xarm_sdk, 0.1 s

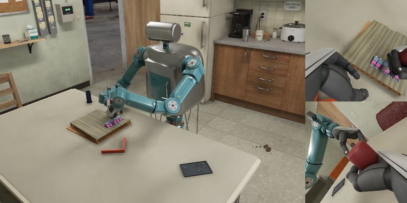R 424 -38 165, -49 87 -4, 87 49 -7, 0, tips 35 65 102, 20 39 66, 5 38 65. L 510 35 179, -66 -34 -68, -74 44 50, 14, tips 15 -26 124, 15 -68 125, 7 -44 74. Base. Camera 1231 1204 899, -58 -69 -43, -75 66 -3
right.set_servo_cartesian([424.0, -38.2, 164.8, -118.6, -85.6, 58.2])
right.set_gripper_position(0)
right.move_thumb(34.7, 65.3, 101.9)
right.move_index(19.8, 38.8, 66.2)
right.move_middle(5.0, 38.5, 65.1)
left.set_servo_cartesian([509.9, 34.9, 178.7, 143.3, -32.5, -98.7])
left.set_gripper_position(127)
left.move_thumb(15.0, -26.2, 124.3)
left.move_index(15.1, -67.7, 124.9)
left.move_middle(6.5, -43.6, 74.0)
base.move(0.0, 0.0, 0.0)

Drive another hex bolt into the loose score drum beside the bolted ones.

right.set_servo_cartesian([424.1, -38.4, 162.5, -109.7, -85.7, 49.2])
right.move_thumb(33.8, 67.2, 100.2)
right.move_index(20.6, 46.8, 57.3)
right.move_middle(4.9, 46.6, 57.4)
left.set_servo_cartesian([510.3, 34.8, 178.5, 143.3, -32.6, -98.7])
left.set_gripper_position(126)
left.move_thumb(15.2, -26.7, 124.3)
left.move_index(15.1, -67.6, 124.9)
left.move_middle(6.5, -43.6, 74.1)
base.move(0.0, 0.1, 0.0)
